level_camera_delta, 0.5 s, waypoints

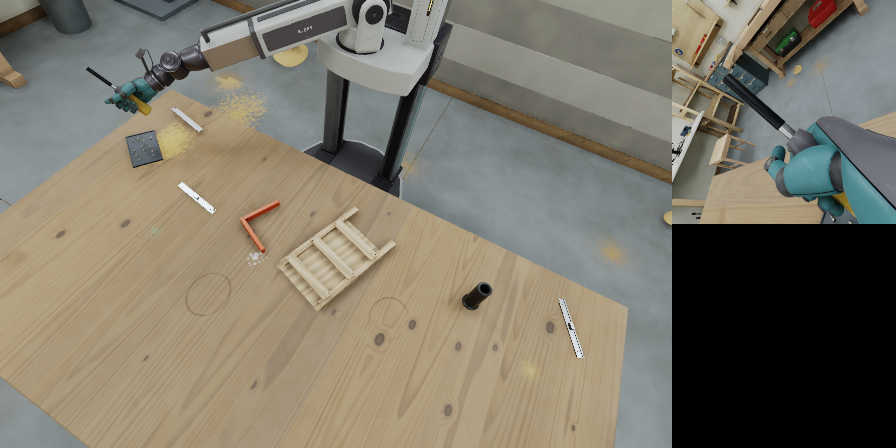R -621 784 883, -38 17 -91, -79 45 42, 0, tips 36 64 103, 19 31 74, 5 28 74, -8 26 68, -20 27 69. Base. Camera 943, 6 84 54, 100 -7 0

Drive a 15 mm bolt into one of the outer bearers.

R533499501499487473500t499502499i501499493m500500500r499503487l502500483
